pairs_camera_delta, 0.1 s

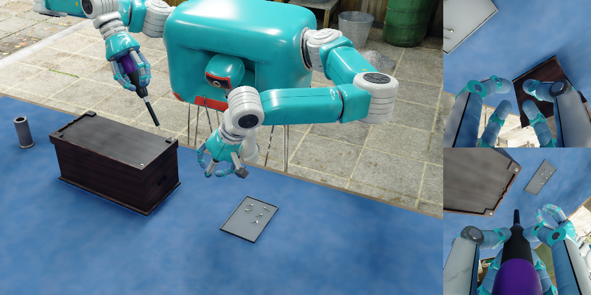R -202 -155 1156, 42 90 9, 57 -19 -80, 22, tips 0 -18 122, 18 0 122, 0 18 123, -18 0 122. L -23 49 1118, -34 60 72, -37 62 -69, 23, tips 0 18 123, 19 0 123, 0 -18 123, -18 0 123. Base. Camera 837, 0 -83 -56

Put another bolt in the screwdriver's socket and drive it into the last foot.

R: position x=-33 y=-24 z=+15 rotation rx=+5.5 ry=-0.7 rz=+3.7 grip=-15 thumb thumb_x=+0 thumb_y=+24 thumb_z=-15 index index_x=-34 index_y=-4 index_z=-25 middle middle_x=+1 middle_y=-32 middle_z=-23 ring ring_x=+34 ring_y=-4 ring_z=-25 | L: position x=+21 y=+18 z=+7 rotation rx=-8.5 ry=+13.9 rz=+10.6 grip=+1 thumb thumb_x=+0 thumb_y=+0 thumb_z=+0 index index_x=+0 index_y=+0 index_z=+0 middle middle_x=+0 middle_y=+0 middle_z=+0 ring ring_x=+0 ring_y=+0 ring_z=+0 | base forward=+0 left=+0 turn_left=+0.0
